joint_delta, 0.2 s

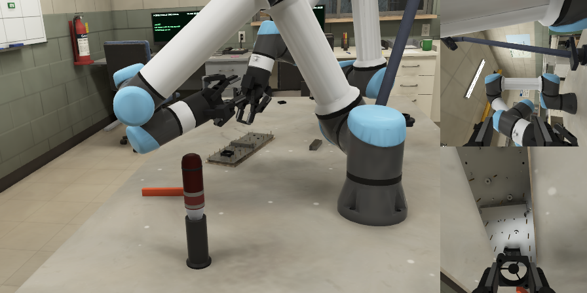R joints 39 11 124 158 88 -24, 395 34 127, 28 28 -92, -88 46 -13, 32. L joints -18 28 102 23 64 -97, 388 275 254, -68 -69 26, -18 -18 -97, 46. Camera 209 1367 463, 19 -93 -31, -98 -18 -5

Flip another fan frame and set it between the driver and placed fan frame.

R494544436382507460498 L501501498500502500500
